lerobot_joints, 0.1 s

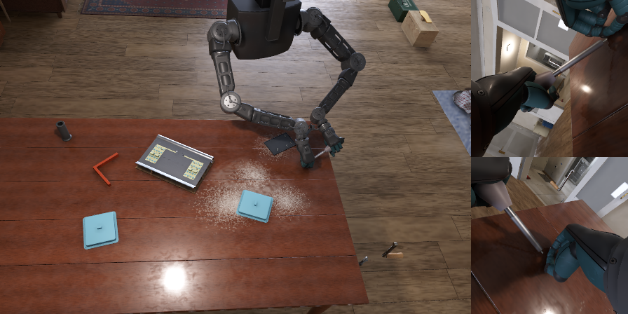R joints 52 10 -77 73 20 -65 66, 600 34 -4, 1 0 -100, 100 7 1, 0, tips 17 41 106, 19 50 107, 6 45 63, -10 43 56. L joints 52 42 -91 98 -24 -67 78, 613 208 35, 56 39 -73, -83 26 -50, 0, tips 36 -63 103, 20 -35 70, 5 -33 70, -9 -31 65. Torso joints 404. Base. Camera 1383 -777 1419, -53 28 -80, 36 93 8
{"right_j1.pos": 52.5, "right_j2.pos": 10.5, "right_j3.pos": -76.8, "right_j4.pos": 73.0, "right_j5.pos": 19.6, "right_j6.pos": -65.1, "right_j7.pos": 65.6, "right_grip.pos": 0, "right_thumb_x.pos": 17.2, "right_thumb_y.pos": 40.9, "right_thumb_z.pos": 106.0, "right_index_x.pos": 19.5, "right_index_y.pos": 50.1, "right_index_z.pos": 107.2, "right_middle_x.pos": 6.1, "right_middle_y.pos": 44.6, "right_middle_z.pos": 62.9, "right_ring_x.pos": -10.4, "right_ring_y.pos": 43.5, "right_ring_z.pos": 56.1, "left_j1.pos": 52.1, "left_j2.pos": 42.3, "left_j3.pos": -91.4, "left_j4.pos": 97.8, "left_j5.pos": -24.0, "left_j6.pos": -67.2, "left_j7.pos": 77.7, "left_grip.pos": 0, "left_thumb_x.pos": 35.7, "left_thumb_y.pos": -62.9, "left_thumb_z.pos": 103.0, "left_index_x.pos": 19.6, "left_index_y.pos": -35.3, "left_index_z.pos": 70.3, "left_middle_x.pos": 5.3, "left_middle_y.pos": -33.4, "left_middle_z.pos": 70.2, "left_ring_x.pos": -9.3, "left_ring_y.pos": -30.7, "left_ring_z.pos": 64.7, "t1.pos": 403.7, "forward.pos": 0.0, "left.pos": 0.0, "turn_left.pos": 0.0}

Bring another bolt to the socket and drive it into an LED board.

{"right_j1.pos": 52.4, "right_j2.pos": 10.4, "right_j3.pos": -76.9, "right_j4.pos": 72.8, "right_j5.pos": 19.6, "right_j6.pos": -65.0, "right_j7.pos": 65.6, "right_grip.pos": 0, "right_thumb_x.pos": 21.4, "right_thumb_y.pos": 61.2, "right_thumb_z.pos": 90.9, "right_index_x.pos": 23.9, "right_index_y.pos": 32.1, "right_index_z.pos": 92.6, "right_middle_x.pos": 6.0, "right_middle_y.pos": 44.7, "right_middle_z.pos": 62.8, "right_ring_x.pos": -10.3, "right_ring_y.pos": 43.5, "right_ring_z.pos": 56.1, "left_j1.pos": 52.3, "left_j2.pos": 43.7, "left_j3.pos": -91.0, "left_j4.pos": 99.0, "left_j5.pos": -23.5, "left_j6.pos": -66.7, "left_j7.pos": 77.4, "left_grip.pos": 0, "left_thumb_x.pos": 34.8, "left_thumb_y.pos": -64.3, "left_thumb_z.pos": 101.9, "left_index_x.pos": 20.7, "left_index_y.pos": -44.5, "left_index_z.pos": 56.6, "left_middle_x.pos": 5.6, "left_middle_y.pos": -47.5, "left_middle_z.pos": 60.4, "left_ring_x.pos": -10.1, "left_ring_y.pos": -42.7, "left_ring_z.pos": 51.6, "t1.pos": 403.7, "forward.pos": 0.0, "left.pos": 0.0, "turn_left.pos": 0.0}
